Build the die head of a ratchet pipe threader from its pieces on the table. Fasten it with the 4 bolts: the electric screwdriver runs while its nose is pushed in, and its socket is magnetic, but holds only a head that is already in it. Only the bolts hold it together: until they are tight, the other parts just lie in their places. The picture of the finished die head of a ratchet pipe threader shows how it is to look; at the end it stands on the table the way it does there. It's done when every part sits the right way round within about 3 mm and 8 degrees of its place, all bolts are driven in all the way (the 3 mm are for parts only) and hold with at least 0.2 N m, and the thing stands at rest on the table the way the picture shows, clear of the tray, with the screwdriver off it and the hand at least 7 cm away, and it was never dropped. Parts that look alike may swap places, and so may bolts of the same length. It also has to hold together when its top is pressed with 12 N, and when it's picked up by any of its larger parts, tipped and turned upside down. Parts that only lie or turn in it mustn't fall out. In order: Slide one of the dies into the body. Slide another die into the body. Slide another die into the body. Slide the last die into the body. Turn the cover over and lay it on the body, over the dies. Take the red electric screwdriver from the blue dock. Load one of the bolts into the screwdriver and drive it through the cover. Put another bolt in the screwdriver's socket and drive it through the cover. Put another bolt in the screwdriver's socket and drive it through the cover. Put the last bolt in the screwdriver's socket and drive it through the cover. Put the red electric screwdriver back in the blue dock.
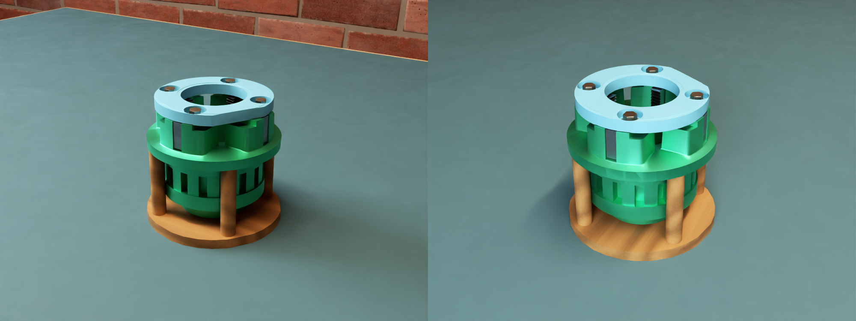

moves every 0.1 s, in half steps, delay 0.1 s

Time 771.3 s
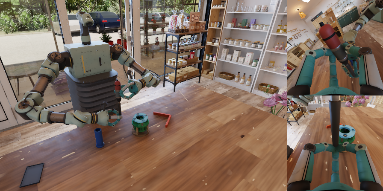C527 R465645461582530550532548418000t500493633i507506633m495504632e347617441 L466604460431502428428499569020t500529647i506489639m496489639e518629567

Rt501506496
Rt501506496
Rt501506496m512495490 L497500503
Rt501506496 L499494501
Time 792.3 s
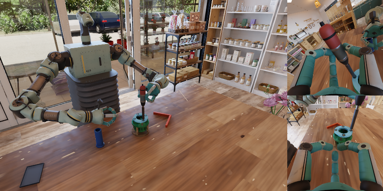C527 R459640457582530550532547418013t500485633i513508633m487507632e342614440 L500610457452502412412497548020t500530647i507489639m496489639e521628576

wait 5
L497500503
L499496501
L499492501
L497486503
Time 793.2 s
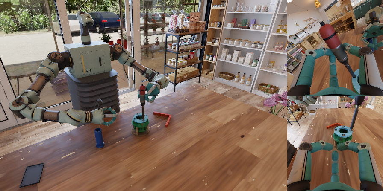C527 R459640457582530550532547418013t500485633i513508633m487507632e342614440 L500610457452503412412497548020t500530647i507489639m496489639e521628576

L499482504
L499480504
hold
Li488519487
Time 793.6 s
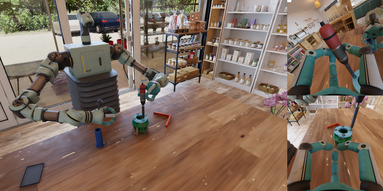C527 R459640457582530550532547418013t500485633i513508633m487507632e342614440 L501608457452503412412497548020t500530647i507489639m496489639e521627576

hold
hold
hold
hold
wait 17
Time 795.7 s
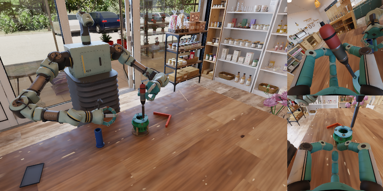C527 R459640457582530550532547418013t500485633i513508633m487507632e342614440 L501607457452503412412497548020t500530647i507489639m496489639e522626576

hold
hold
hold
hold
hold
hold
hold
hold
hold
Lm508511494
hold
hold
hold
hold
hold
hold
hold
hold
hold
hold
hold
hold
hold
hold
hold
hold
hold
hold
Li488519486
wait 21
Lt501472487i487519486
hold
hold
hold
L496498501
L496502501
L496504501
L499506501
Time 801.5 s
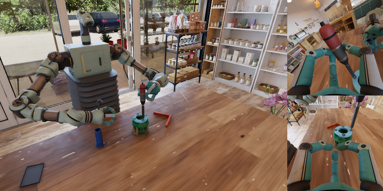C527 R459640457582530550532547418013t500485633i513508633m487507632e342614440 L500608457452503413412497548020t500530647i507489639m496489639e521627576

L499508501
L499508501
L496506501
hold
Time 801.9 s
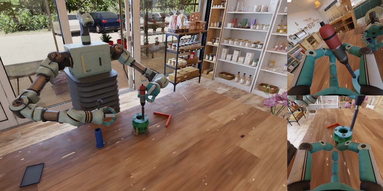C527 R459640457582530550532547418013t500485633i513508633m487507632e342614440 L500610457452503412412497548020t500530647i507489639m496489639e521628576

Lm507511494
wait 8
Lt501472487
Lt501472487
Lt501472487
Lt501472487
Lt501472487
R494496500499502501500e501490493 L499498501t501472487
R486492497499502507500 Lt501472487
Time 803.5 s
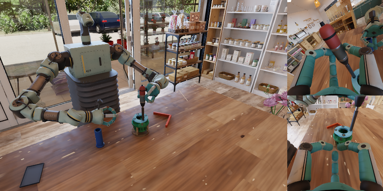C527 R459640457582530550532547418013t500485633i513508633m487507632e342614440 L500610457452503412412497548020t500530647i506489639m496489639e520628576

R469488489496502516500 L499500501t501472487
R446482481495504526500 L497500503t501472487
R425480474493506535500 L497502503t501472487
R408478469491508544500 L497504503t501472487
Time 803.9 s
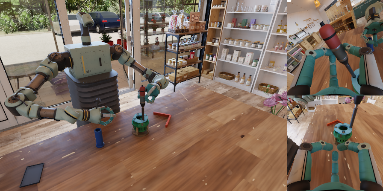C527 R454639455580537548527548417013t500485633i513508633m487507632e338607438 L500611457452503412412497548020t500530647i506489639m496489639e521629576

R399476463489510548500 L499504501t501472487
R396476460489512551500 L499504501t501472487
R395476462488512552500 L499504501t501472487
R396476463488514552500 L499506504t501472487
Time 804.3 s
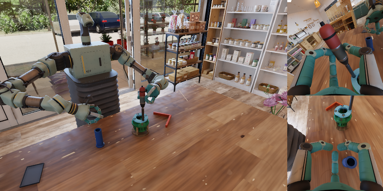C527 R436636448568561540507548413013t500485633i513508633m487507632e327590437 L500612457452502412412497548020t500530647i507489639m496489639e520630576

R396476463487514551500 L500506503t501472487
R395476462484516551500 Lt501472487
R395476462484516551500e475444512 L499504501501500501500t501472487
R395476462482518550500 L499506501t501472487
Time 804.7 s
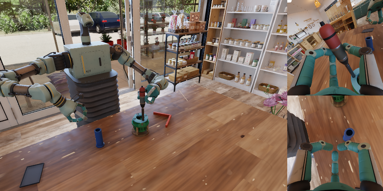C527 R416633440548583528485539409013t500485633i513508633m487507632e319578439 L500612457452502412412497548020t500530647i507489639m496489639e520630576

R396476463481518548500 Lt501472487
R398476465479518547500 Lt501472487
R402474466481518546500 L500506503t501472487i486519485
R412476467482516541500 Lt501472487
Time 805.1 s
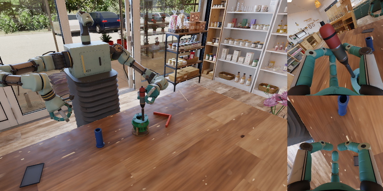C527 R396629432524596513464521409013t500485633i513508633m487507632e314570442 L500613457452502412412497548020t500530647i507489639m496489639e519630576

R428482474483514534500 L500508503t501472487
R450488482488510524500 Lt501472487
R470492490492506517500 Lt501472487m506511495
R487494496 Lt501472487
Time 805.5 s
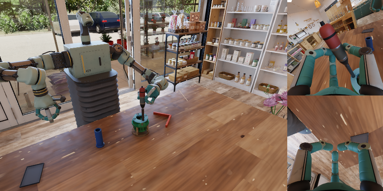C527 R382626427503600501452503412013t500485633i513508633m487507632e311566444 L500613457452502412412497548020t500530647i507489639m496489639e519630576

L500508503t501472487
Lt501472487
L499508501t501472487i486518486
L499508501t501472487
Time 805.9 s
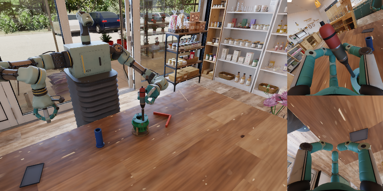C527 R380625426499600499452499413013t500485633i513508633m487507632e312566444 L500613457452502412412497548020t500530647i507489639m496489639e519630576

Lt501472487
L499510504t501472487i486519485
Lt501472487
Lt501472487
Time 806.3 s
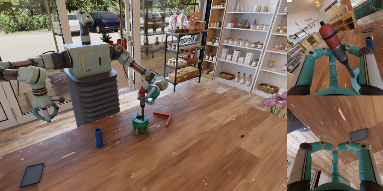C527 R380625426499600499452499412013t500485633i513508633m487507632e312566443 L500613457452502412412497548020t500530647i507489639m496489639e519630576

R499498501 Lt501472487
Lt501472487i486518485
L497508503t501472487
Lt501472487
